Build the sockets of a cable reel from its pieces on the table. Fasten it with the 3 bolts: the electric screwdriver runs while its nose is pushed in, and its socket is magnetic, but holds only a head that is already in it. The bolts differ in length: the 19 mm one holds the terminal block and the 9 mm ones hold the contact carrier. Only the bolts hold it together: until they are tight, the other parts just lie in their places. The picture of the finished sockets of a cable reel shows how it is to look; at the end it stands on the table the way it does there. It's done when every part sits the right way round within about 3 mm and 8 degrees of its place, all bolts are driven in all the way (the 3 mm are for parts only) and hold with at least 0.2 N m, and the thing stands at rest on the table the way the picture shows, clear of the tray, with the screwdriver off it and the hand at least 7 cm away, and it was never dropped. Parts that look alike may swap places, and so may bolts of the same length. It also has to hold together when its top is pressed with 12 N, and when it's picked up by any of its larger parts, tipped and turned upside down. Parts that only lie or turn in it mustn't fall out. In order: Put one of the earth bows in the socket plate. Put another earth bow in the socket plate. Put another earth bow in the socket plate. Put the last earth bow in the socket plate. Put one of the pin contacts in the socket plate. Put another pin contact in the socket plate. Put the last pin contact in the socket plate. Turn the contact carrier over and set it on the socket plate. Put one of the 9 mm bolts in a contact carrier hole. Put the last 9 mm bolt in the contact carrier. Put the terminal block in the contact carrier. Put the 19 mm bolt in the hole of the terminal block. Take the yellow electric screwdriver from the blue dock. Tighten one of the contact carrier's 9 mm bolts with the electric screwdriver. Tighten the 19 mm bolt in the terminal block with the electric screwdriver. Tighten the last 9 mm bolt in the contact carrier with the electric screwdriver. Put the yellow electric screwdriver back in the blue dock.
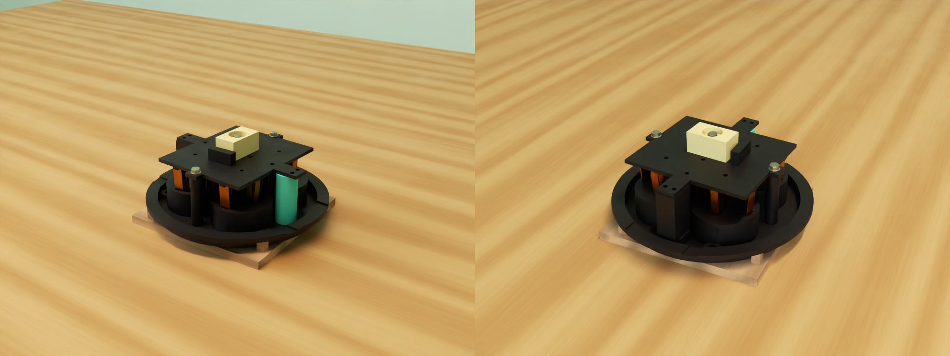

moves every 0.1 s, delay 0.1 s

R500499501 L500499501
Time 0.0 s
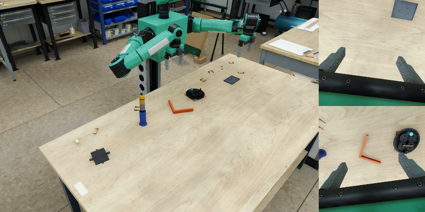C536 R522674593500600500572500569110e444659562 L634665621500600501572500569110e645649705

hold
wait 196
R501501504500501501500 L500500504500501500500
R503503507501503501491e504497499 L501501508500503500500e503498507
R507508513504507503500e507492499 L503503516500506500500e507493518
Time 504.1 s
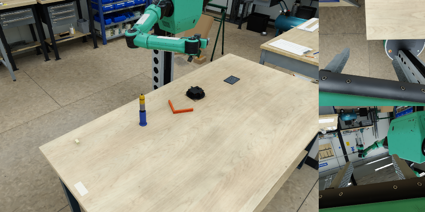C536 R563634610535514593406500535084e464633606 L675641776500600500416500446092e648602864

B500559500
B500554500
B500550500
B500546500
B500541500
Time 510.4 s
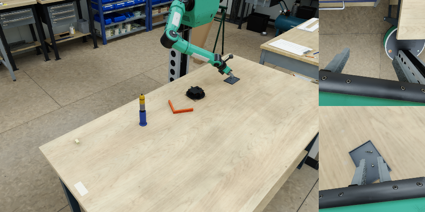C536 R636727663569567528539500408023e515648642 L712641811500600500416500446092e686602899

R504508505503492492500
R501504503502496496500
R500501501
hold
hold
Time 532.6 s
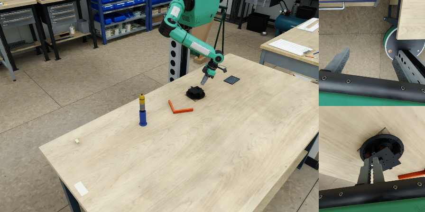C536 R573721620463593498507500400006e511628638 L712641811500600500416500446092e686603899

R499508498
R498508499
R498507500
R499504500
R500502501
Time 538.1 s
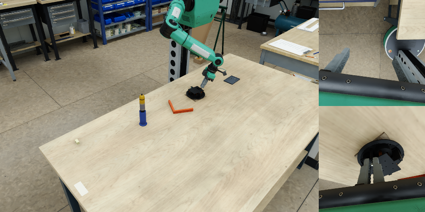C536 R573726619463593498507500400006e513630638 L712641811500600500416500446092e686603899

hold
R499501500
hold
R499501501
R500501501
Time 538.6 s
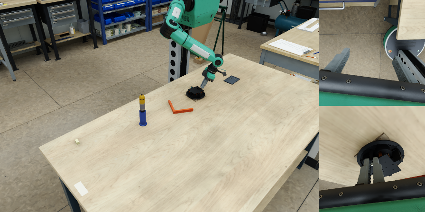C536 R573726619463593498507500400006e514630638 L712641811500600500416500446092e686603899

R500501501
R499501500
hold
hold
hold
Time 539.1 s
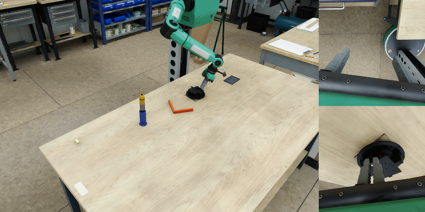C536 R573727619463593498507500400006e514630638 L712641811500600500416500446092e686603899

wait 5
R499500500500500500514
R499500500500500500507
R500499501
R500499501
hold
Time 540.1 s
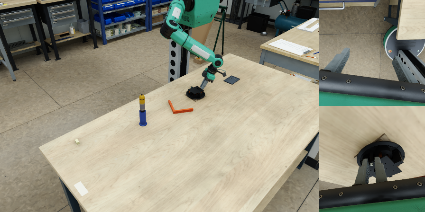C536 R573727619463593498507501400013e514630638 L712641811500600500416500446092e686603899

R499497500
R499494500
R500490501500500499504
R502486501500500497510
R506481501500500493500
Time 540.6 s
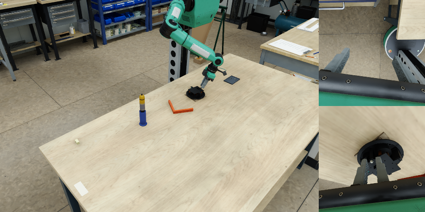C536 R573725619464593498507500400023e513629638 L712641811500600500416500446092e686603899

R511477501500500489512
R514474502501500485500
R514476502501500485505
R511482501500500489500
R507489500500500493500
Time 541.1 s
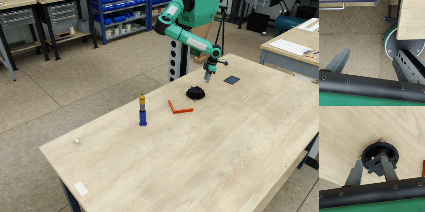C536 R580713619485599498507499400040e504625640 L712641811500600500416500446092e686603899

hold
R500498500
hold
R499499501
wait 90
R501499501500499499500
R504499503500497498500
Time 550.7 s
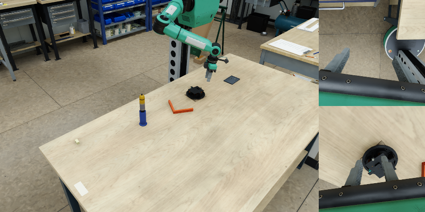C536 R581711619489599498508499400040e502624640 L712641811500600500416500446092e686603899

R509499507501492496503
R515499512501487494500
R520499516502483491493
R525499520503479489500e503500499
R527500522505476488500
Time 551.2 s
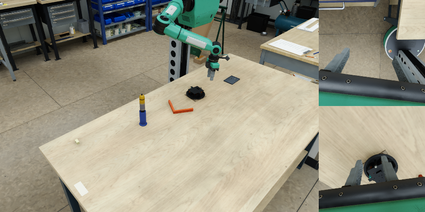C536 R587711623498600499525500403035e502625640 L712641811500600500416500446092e686603899

R529499524506475488500
R528499525507475489496
R528499527508475489500
R527498527509476490497
R527497527509476491500
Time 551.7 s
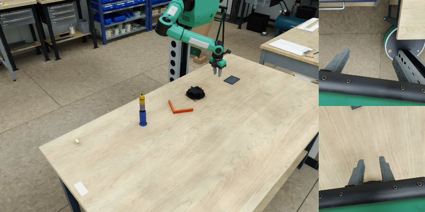C536 R602711636516598514565500424032e506627639 L712641811500600500416500446092e686603899

R527497526510475492500e525507495
R527498526511475493500
R526499527512475494496
R524500527512475495500
R522503525512476496500
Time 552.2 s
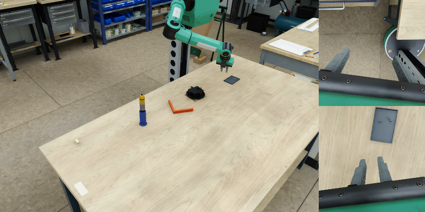C536 R617710650516590540592501461025e519632637 L712641811500600500416500446092e686602899

R520507522512477497500
R519512521512477499500
R517517519511478500500
R515520517511478500503
R513522517511478501500
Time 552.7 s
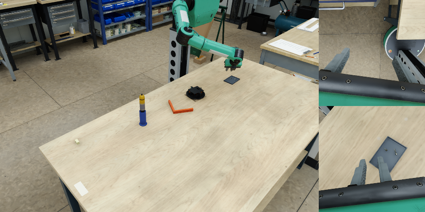C536 R628715662497579562600501503025e542642638 L712641811500600500416500446092e686602899

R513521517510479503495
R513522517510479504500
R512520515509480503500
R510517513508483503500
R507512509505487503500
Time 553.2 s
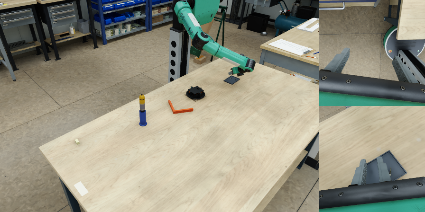C536 R636727670468564569591502541023e569654649 L713641811500600500416500446092e686602900

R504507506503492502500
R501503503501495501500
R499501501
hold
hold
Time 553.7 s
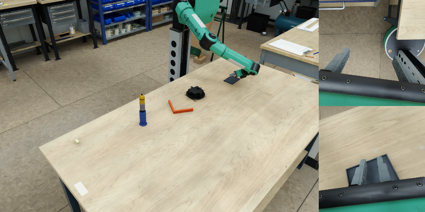C536 R638731673456559567584502554023e581657656 L712641811500600500416500446092e686602900

hold
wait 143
R499498500
R498497500
R497492500
R495487500
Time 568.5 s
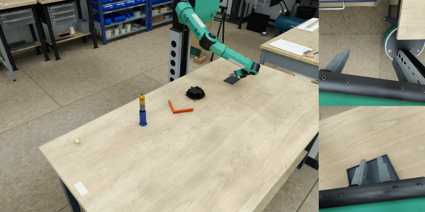C536 R638730673456559567584502554023e581657656 L713641811500600500416500446092e686602900

R489481500500500500506e488489487
R482477500500499500500
R473475498500498500509
R466475499500497499500
R460475499500497499510
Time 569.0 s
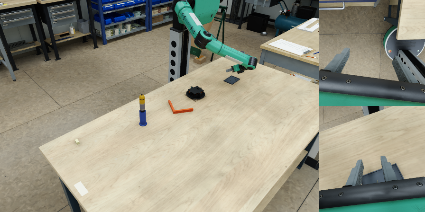C536 R629720673454560566583502555038e571651648 L712641811500600500416500446092e686602899

R457475498500498499500
R455478497500498499509
R453483498500497499500e458484487
R452489500500497500509
R451494500500497500500
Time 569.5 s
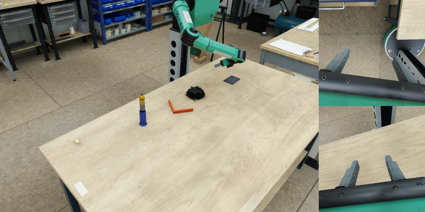C536 R606709672453562563580501560065e548643639 L712641811500600500416500446092e686602899

R451498499499497500508
R449500499499497499500
R449500499500497499505
R452502500500497500500
R457505500500497500500
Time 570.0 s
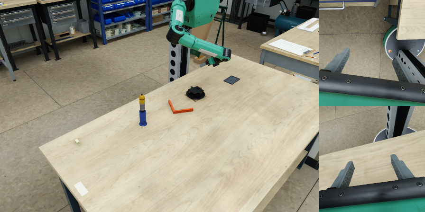C536 R581709672450563560577500564079e524639638 L712641811500600500416500446092e686603899

R462507500
R465508500500498500500e475494504
R468509500499498499500
R470510500499498499504
R470510500500498500500
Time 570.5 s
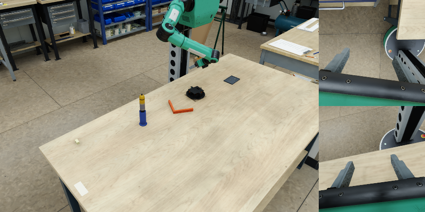C536 R562713671449564557575500566079e508636640 L712641811500600500416500446092e686604899

R471510500500498500500
R475510500499499500497
R481507500499499500500
R488504500
R493502500
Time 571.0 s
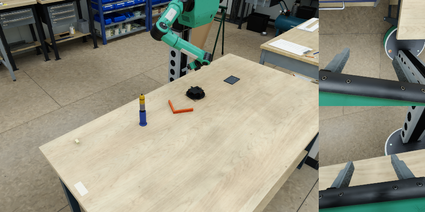C536 R549718671447564556573501568080e499635643 L712641811500600500416500446092e686604899

hold
hold
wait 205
R499497501
R499494501500500500503
R502490500
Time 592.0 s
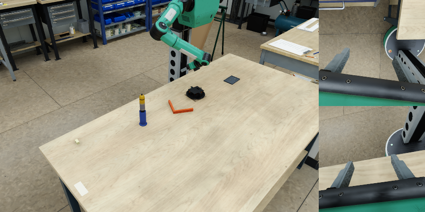C536 R548718671447564555573501568080e497635644 L712641811500600500416500446092e686604899

R506487500500500500490
R516485500500501500500
R526485499501502500481
R537488498501502500500e530502490
R544491499501503501490
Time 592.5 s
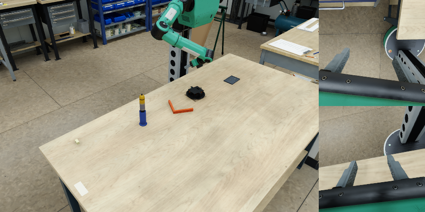C536 R555712671448564556574500567064e501634642 L712641811500600500416500446092e686604899

R548493499501503501500
R548495499501503501491
R548497498500503501500
R549500497500503500490
R550500496500503500500
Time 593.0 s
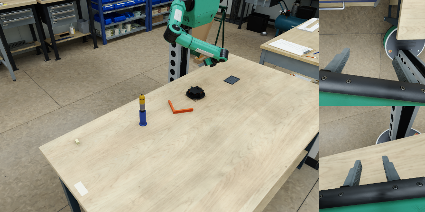C536 R580709670450562560577501564045e522638638 L712641811500600500416500446092e686603899

R549500497501503500493e547506500
R546501498501503500500
R541503498500503500496
R536508498500503500500
R533514499
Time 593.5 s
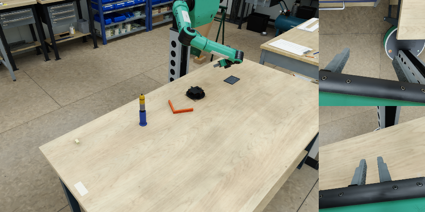C536 R606709668452561563580501559024e545642638 L713641811500600500416500446092e686603899

R528518499500502500500
R525519499500502500500
R524521499500502500500
R524520499500502500503
R524520499
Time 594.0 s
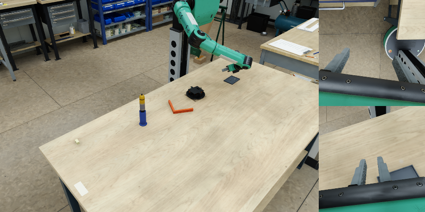C536 R622719667454560566583501556024e562649644 L712641811500600500416500446092e686603899

R523521499500501500496
R520519499500501500500
R516516499500502500500
R511511500
R506506500
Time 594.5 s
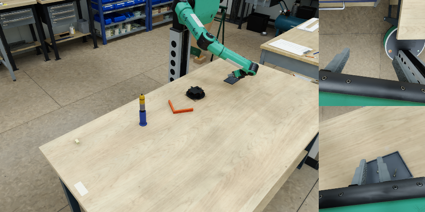C536 R633729667456559568584502554023e577656652 L713641811500600500416500446092e686603899

R502502500
hold
hold
hold
R499499500
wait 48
R499499500500500500503
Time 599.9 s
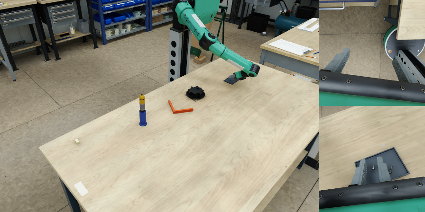C536 R635731666456559568584502554023e580657655 L712641811500600500416500446092e686603899

R498500500500501500500
R498501500500503500494
R498502500500505500500
R499503500500507499500
R499505500500508499500
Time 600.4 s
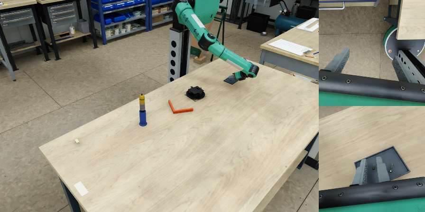C536 R635732666459559570587502549020e579657654 L712641811500600500416500446092e686603899

R498505500500508500500
R499504500501508500500
R500503500501508499496
R499504499500507499500
R498505500500506500500
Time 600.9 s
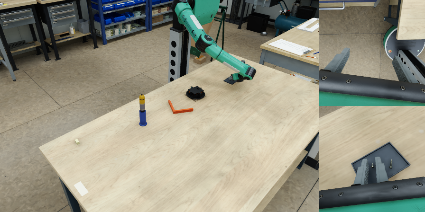C536 R636734666471559575593501536016e574659653 L713641811500600500416500446092e686603899

R499504500
R500503500
R500502500
R499502501
R498502501
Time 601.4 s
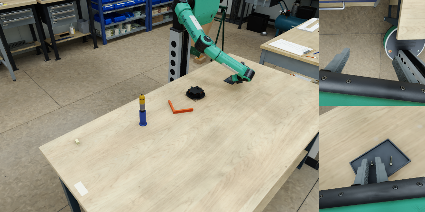C536 R636737666473559577595501532016e573661653 L713641811500600500416500446092e686603899

hold
R498501500
R499501500
R499499500
hold
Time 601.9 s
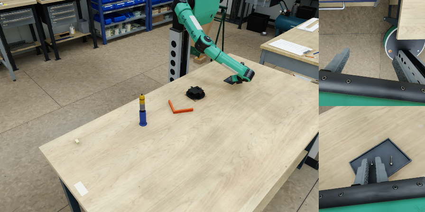C536 R636737666473558577595501532016e573661654 L712641811500600500416500446092e686603899

hold
hold
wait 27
R498499501500501499493
hold
R498499500500500500500
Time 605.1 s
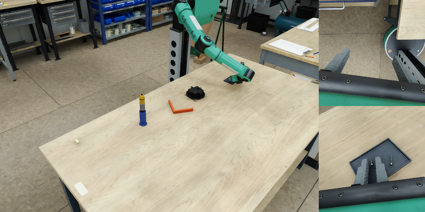C536 R636737666474559577595500532012e573661653 L713641811500600500416500446092e686603899

hold
hold
hold
R499499501500500500493
hold
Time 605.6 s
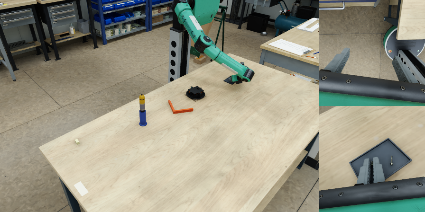C536 R636737666474559577595501532007e572661653 L713641811500600500416500446092e686603899

hold
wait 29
R499498500
R499496500
R499491499500501500500
R498487499499503499500
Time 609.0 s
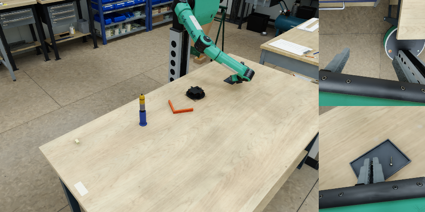C536 R636736666474559577595501532006e572661653 L713641811500600500416500446092e686603899

R496484498498506499500
R492482495497511499500
R489481492495517499500
R486482491493522499500
R485482490492526499500
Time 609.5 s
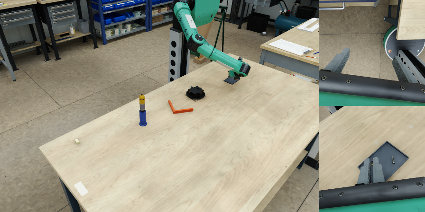C536 R633728664490564576599501512006e558656645 L712641811500600500416499446092e686603899

R485482488491527500500
R485483487491527501500
R485484487491527502500
R484484487492528503500e454477496
R483483487492528503500
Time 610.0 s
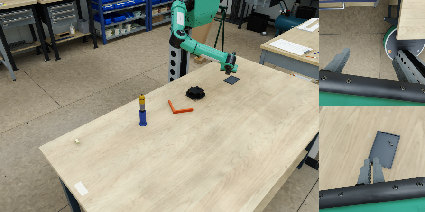C536 R625719657523576560593500464006e528647639 L712641811500600500416500446092e686603899

R482483486492527504500
R481485486493527505500
R480488485494527506500
R478491485494527507500
R477493484495527508500
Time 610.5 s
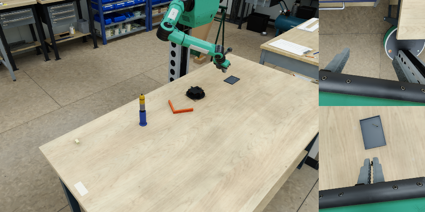C536 R616712650540586533564500423006e508635640 L712641811500600500416500446092e686603899

R476497485496527509500
R475499484496528509500
R473500485497528509500
R473499485498527509500
R473499484499527509500e490492503
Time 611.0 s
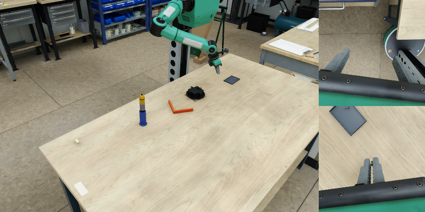C536 R603711641536593507519500402006e496629643 L712641811500600500416500446092e686603899

R472500484499527510500 Le502500499
R472500486500527510500e493496503
R472499488502527509500 Le500497499
R472501489503527509500
R473499488503527509500
